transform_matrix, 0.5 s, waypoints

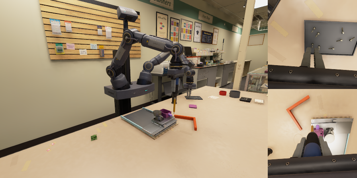R 585 -82 983, 0 0 -100, 10 -100 0, 32. L 404 429 794, 2 -3 -100, 79 62 0, 8. Base. Camera 990 -695 1163, -78 58 -24, 61 79 -4
right matrix: 0.995 0.099 0.001 0.585 0.099 -0.995 -0.001 -0.082 0.000 0.001 -1.000 0.983; gripper: 0.032
left matrix: -0.618 0.786 0.017 0.404 0.785 0.618 -0.029 0.429 -0.033 -0.004 -0.999 0.794; gripper: 0.008
base: 0.000 0.000 0.000

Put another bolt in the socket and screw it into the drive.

right matrix: 0.995 0.099 0.002 0.586 0.099 -0.995 -0.001 -0.083 0.002 0.002 -1.000 0.984; gripper: 0.022
left matrix: -0.613 0.790 0.019 0.404 0.790 0.613 -0.031 0.429 -0.036 -0.004 -0.999 0.785; gripper: 0.009
